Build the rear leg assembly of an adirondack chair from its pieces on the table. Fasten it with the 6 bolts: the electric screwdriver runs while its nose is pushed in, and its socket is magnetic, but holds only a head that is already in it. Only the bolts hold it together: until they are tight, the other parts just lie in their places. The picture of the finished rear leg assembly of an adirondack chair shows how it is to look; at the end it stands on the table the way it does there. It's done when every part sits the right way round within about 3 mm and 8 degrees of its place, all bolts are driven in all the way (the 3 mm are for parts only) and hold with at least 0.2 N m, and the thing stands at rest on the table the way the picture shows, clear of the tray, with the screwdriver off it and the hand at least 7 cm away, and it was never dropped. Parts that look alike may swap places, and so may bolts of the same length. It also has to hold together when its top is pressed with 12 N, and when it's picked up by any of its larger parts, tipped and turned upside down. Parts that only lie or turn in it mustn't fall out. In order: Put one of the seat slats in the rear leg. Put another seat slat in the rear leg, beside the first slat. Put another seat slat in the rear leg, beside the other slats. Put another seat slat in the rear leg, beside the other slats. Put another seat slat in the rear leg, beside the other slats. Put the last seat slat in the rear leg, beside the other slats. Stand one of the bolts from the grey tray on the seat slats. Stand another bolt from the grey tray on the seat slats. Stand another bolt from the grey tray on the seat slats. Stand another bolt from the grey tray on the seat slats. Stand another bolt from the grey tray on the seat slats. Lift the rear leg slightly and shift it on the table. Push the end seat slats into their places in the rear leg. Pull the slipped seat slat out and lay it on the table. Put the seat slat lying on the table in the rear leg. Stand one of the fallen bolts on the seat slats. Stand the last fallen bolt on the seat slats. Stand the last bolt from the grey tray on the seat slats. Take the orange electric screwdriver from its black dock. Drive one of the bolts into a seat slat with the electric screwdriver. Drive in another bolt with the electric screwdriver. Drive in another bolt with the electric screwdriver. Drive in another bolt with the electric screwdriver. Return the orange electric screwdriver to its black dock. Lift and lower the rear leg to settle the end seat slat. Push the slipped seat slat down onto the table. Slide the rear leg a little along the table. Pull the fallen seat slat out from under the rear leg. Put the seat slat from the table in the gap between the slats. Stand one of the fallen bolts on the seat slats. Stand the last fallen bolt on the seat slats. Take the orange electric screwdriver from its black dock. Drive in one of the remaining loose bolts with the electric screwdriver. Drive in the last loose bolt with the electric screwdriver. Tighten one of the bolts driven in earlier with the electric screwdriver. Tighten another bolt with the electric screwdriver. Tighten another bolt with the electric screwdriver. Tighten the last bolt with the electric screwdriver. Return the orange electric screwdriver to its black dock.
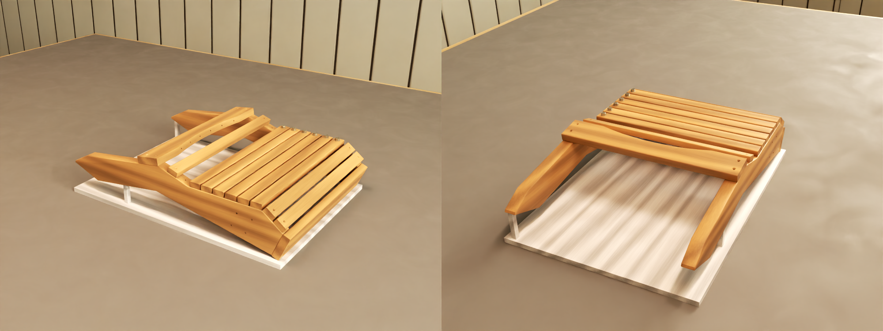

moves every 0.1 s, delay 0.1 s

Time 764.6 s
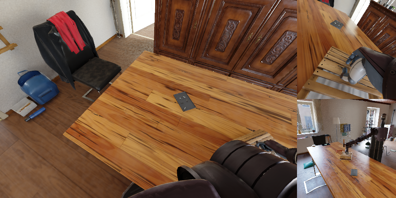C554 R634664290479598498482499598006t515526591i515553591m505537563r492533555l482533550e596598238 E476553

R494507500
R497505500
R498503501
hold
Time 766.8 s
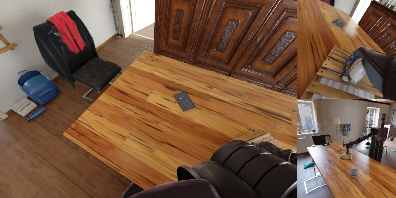C554 R632668290479598498482498598006t515527591i515553591m505537563r492533555l482533550e595600238 E476553

Rt500502500i501497500
R498501500t500502499i500498499m500500499
Rt501504498i501496498m500500497r500500498l500500498
Rt500505498i500496498r500500497
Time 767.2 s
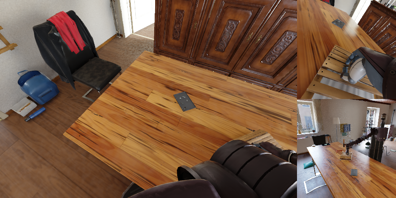C554 R632668290479598498482498598003t515528590i515551591m505537562r492533555l482533550e595600238 E476553

R499500501m500500497
Rm500500497r500500498l501500498
Rt500501500i500499500r500500498
Rt500501500i500498500m500500497r500500498l501500498
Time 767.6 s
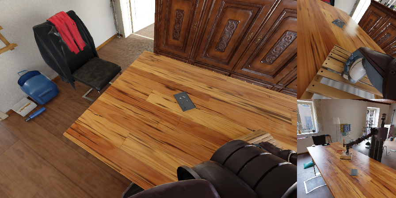C554 R632668290479598498482498598000t515532588i516547589m506537558r492533552l483533548e595600239 E476553

R499500500t500502500r500500498l500500498
R499501500i500498500m500500497r500500498l500500498
Rr500500498l500500498
Rm500501498r500501498l500501499
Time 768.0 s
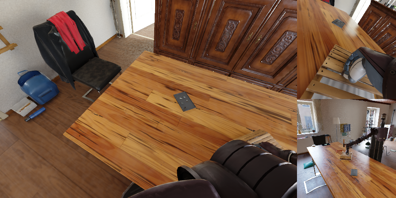C554 R632668290479598498482498598000t515534588i516546590m506537555r492533550l482533545e595600239 E476553

Rr500501499
Ri500498500m500500501
Rr499502500
Rt500502500
hold
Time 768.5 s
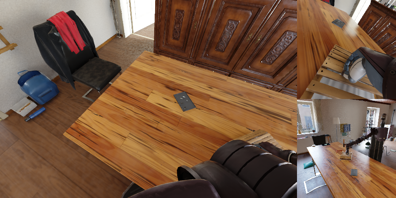C554 R632668290479598498482498598000t515534588i516545590m506537555r492534549l482534544e595600239 E476553

hold
Re496506505
R498499500t500500501i500500501
R498495500m500500501r500499501l500500501
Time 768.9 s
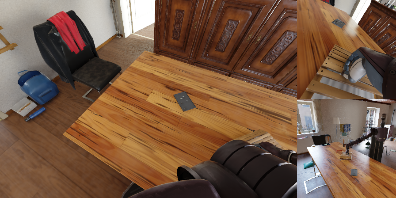C554 R632668291479598498482498598000t515534589i516545590m506537555r491536549l482534545e595601239 E476553

R498493500t500501500i500499500m500500502
hold
Rr500500501
hold
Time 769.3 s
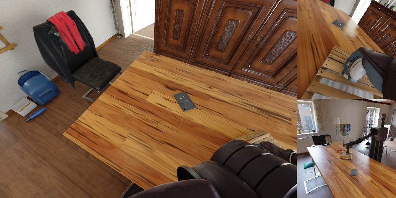C554 R632666290479598498482499598000t515534590i516545591m506537556r491535550l482534545e594601238 E476553

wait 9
R499499501
R499498501
R499496501
R499492500e503495496
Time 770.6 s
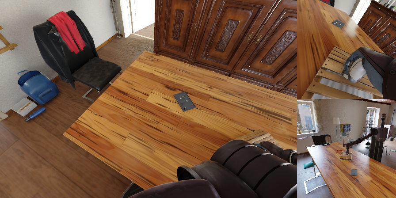C554 R632666290479598498482498598000t515534590i516545591m506537557r491535550l482534546e594601238 E476553

R498488500
R497485500500500498500
R495486501501498494500
R493491500502496490500
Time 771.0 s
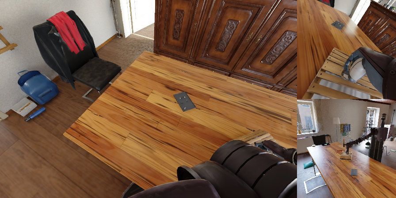C554 R632662290480598498482499598000t515534590i516545591m506537557r491535550l482534546e594600235 E476553

R491497501503495487500
R491501500504495485500
R491502501505494484500
R491503500505494484500
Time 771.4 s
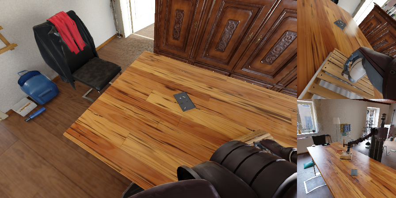C554 R630661291496600500476499597000t515534590i516545591m506537557r491535550l482534546e591601227 E476553

R491504501504495485500
R492505501503496488500
R494506501503497492500
R496507501502498495500
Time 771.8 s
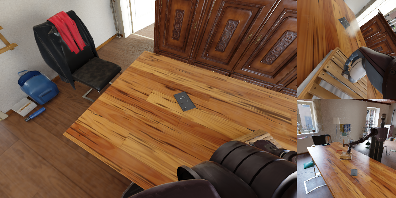C554 R628662291515599506469499595000t515534590i516545591m506537557r491535550l482534546e585603222 E476553

hold
R498502500
hold
hold
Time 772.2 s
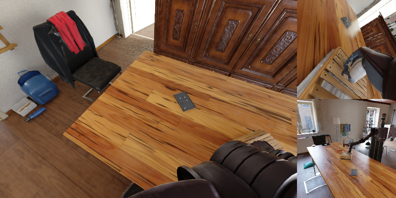C554 R627664291520598508467498594000t515534590i516545591m506537557r491535550l482534546e583605221 E476553

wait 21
R499500501
R499501501499500500500
R499502501
R499503500498500500500
hold
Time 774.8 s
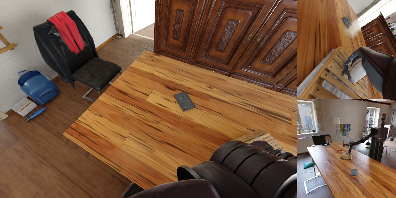C554 R627665291519598508467499595000t515534590i516545591m506537557r491535550l482534546e584605221 E476553

R498501500
R498501500
hold
hold
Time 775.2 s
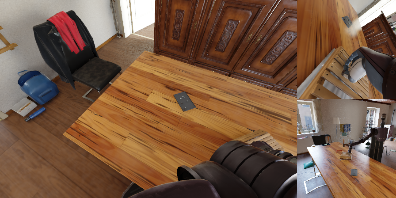C554 R627666291519598506467500595000t515534589i516545591m506537557r491535550l482534546e584605222 E476553

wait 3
Rt500501500i500499500
Rt500498500i500502500
Rt500495500i499504500
Ri499506500
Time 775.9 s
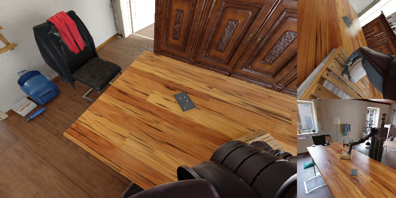C554 R627666291519598507467500595000t515533590i516546591m506537557r491535550l482534546e584605222 E476553

Rt500495500m500500502r500500502l500499502
Rt500497501i500503501r500499504l500499503
Rm500500504l500499503
R499498500m500500504l501499502
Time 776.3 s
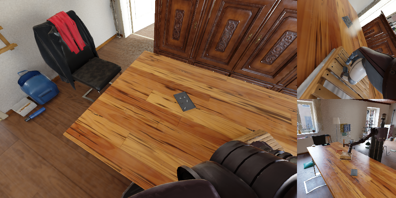C554 R627666291519598507467500595004t515528590i515551591m506537559r491534553l482533548e584605222 E476553

R499497500t500499500i500501500r500500502l501500501
R500494501499500502500l501500501
R503492502498500506500
R507491504496500510500l500500501
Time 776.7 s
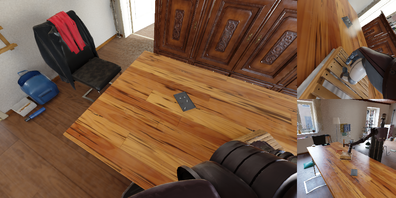C554 R627664291518598506467500595006t515527590i515552592m506537562r492534555l482533549e584604222 E476553

R510491504495500514500
R510492504495500514500
R507493504496500511500
R503495502497500507500
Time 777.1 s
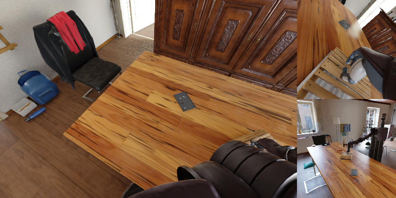C554 R630661292500600500467500594006t515526590i515552592m506537562r492534556l482533550e591601228 E476553

hold
hold
R499500501
R499500501
hold
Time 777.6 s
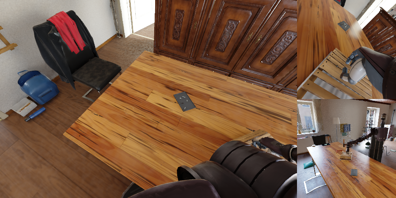C554 R631661292496600498467501594006t515526590i515552592m506537562r492534556l482533550e594599232 E476553

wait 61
R499499500
R499498500t499497500i499503500
R498496500500503500500t499487501i498514500
R497494499500506501500t498481507i497524508
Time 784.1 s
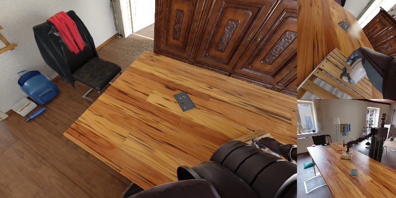C554 R631660292496600498467501594007t515526590i515553592m506537562r492534556l482533550e594599232 E476553

R495494498499511501500t499479512i498527513
R494496497497516502500t500479512i500517511
R493498496497519502500t502485507i501506505
R493499496497519502500t499492503i500501502
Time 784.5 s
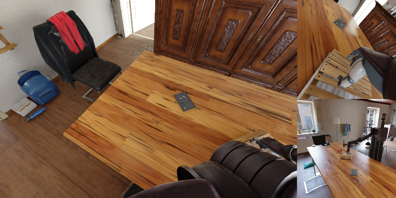C554 R630659291494600497480502598044t513503602i512582604m506537562r492534556l482533550e592599227 E476553

R493499496497519502500
R493499496497519502500i500501500
R493499496498520502500
R493500496498519503500
